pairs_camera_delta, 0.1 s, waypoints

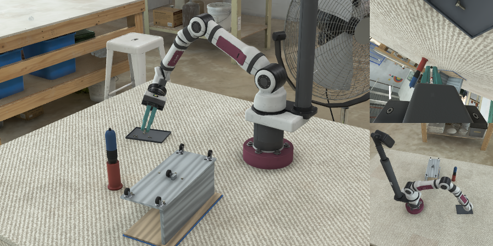R -137 17 1925, -22 83 -52, 95 31 9, 6. Camera 887, -3 -91 -41

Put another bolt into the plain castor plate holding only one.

position x=+1 y=-1 z=-55 rotation rx=+4.8 ry=-16.9 rz=-0.1 grip=-1
